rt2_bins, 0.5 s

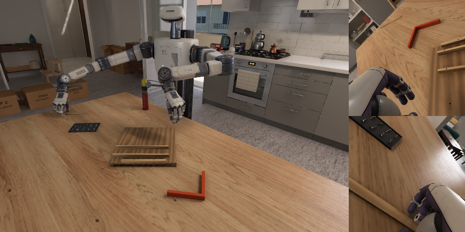R 644 -497 3, 0 0 -100, 88 48 0, 15, tips 17 26 107, 17 69 108, 6 44 74, -10 40 66, -21 39 59. L 615 256 118, 1 2 -100, -53 -85 -2, 20, tips 15 -29 125, 24 -64 125, 6 -64 125, -10 -40 66, -21 -39 59. Base. Camera 1431 634 564, -82 -38 -43, -42 91 1

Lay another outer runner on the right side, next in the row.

0 129 128 124 128 128 128 213 128 128 128 128 128 128 128 128 128 128 128 128 128 128 128 128 128 128 128 128 128 203 128 128 128 128 128 128 128 128 128 128 128 128 128 128 128 128 128 128
